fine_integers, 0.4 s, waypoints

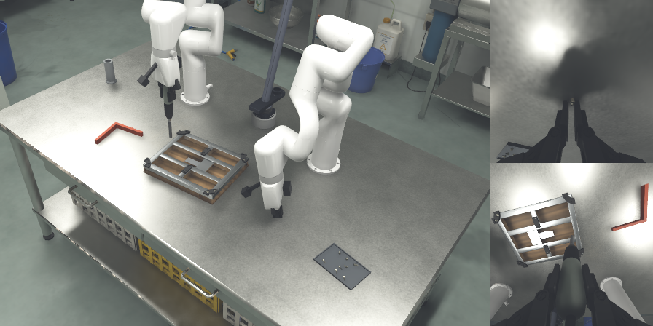R 400 -125 1044, 0 0 -100, -8 -100 0, 31. L 392 357 788, -9 18 -98, -88 -47 0, 8. Camera 1370 960 1989, -60 -46 -66, -63 78 3
40033,-12481,104402,-31373,1250,-67,3083,39180,35651,78752,-25908,15634,2628,805

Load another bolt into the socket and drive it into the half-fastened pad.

40041,-12481,104498,-31369,1249,-70,0,39202,35663,78720,-25896,15610,2648,0
